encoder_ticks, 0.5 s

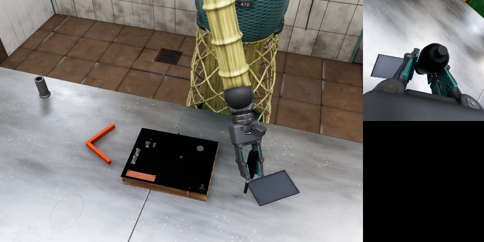R joints 127 -5 20 109 15 23 -26, 791 46 916, 59 26 -76, 37 -93 -2, 29. Torso joints 696. Base. Camera 1410 -82 1762, -68 -9 -73, -13 99 0
3488,1991,2280,3293,2216,2306,1754,29,696,0,0,2048

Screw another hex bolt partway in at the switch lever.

3475,1993,2282,3291,2215,2318,1750,0,698,0,0,2048
